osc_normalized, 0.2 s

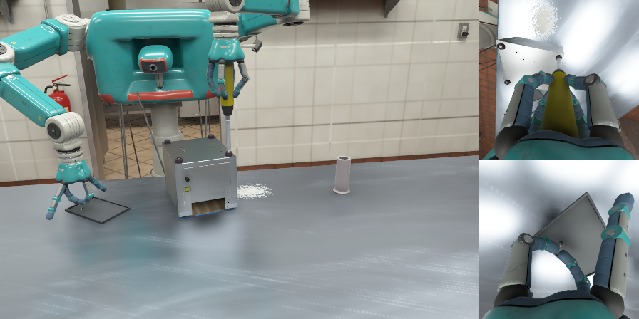R 466 -217 781, -1 1 -100, 55 83 0, 3, tips 0 -9 110, 91 0 113, 0 8 109, -93 0 111. L 527 185 1071, 0 0 -100, 38 92 0, 25, tips 0 19 122, 19 0 123, 0 -20 122, -19 0 123. Base. Camera 1456 86 1229, -93 13 -33, 14 99 -2

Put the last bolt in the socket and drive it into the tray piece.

[0.019, 0.011, -0.019, -0.007, -0.005, 0.607, 0.87, 0.000, 0.000, 0.000, 0.001, 0.000, 0.002, 0.000, 0.000, 0.000, 0.000, 0.000, 0.000, 0.000, 0.000, 0.000, 0.000, 0.000, 0.000, 0.84, 0.000, 0.000, 0.000, 0.000, 0.000, 0.000, 0.000, 0.000, 0.000, 0.000, 0.000, 0.000, 0.000, 0.000, 0.000]
